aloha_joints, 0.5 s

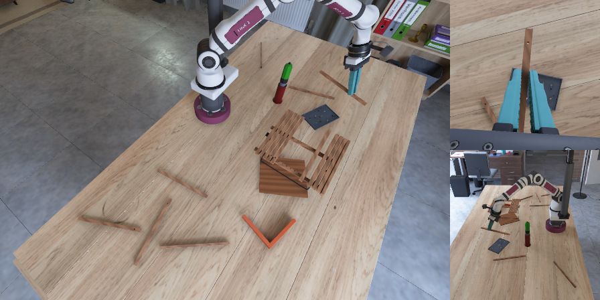R joints -38 42 73 -41 61 -127, 484 274 177, 39 -11 -91, -32 -95 -3, 10. Camera 410 -489 725, -28 41 -87, 82 57 0
[-0.658, 0.740, 1.271, -0.709, 1.064, -2.209, 0.13]

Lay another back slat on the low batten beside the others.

[-0.498, 0.553, 1.472, -0.775, 1.127, -2.035, 0.09]
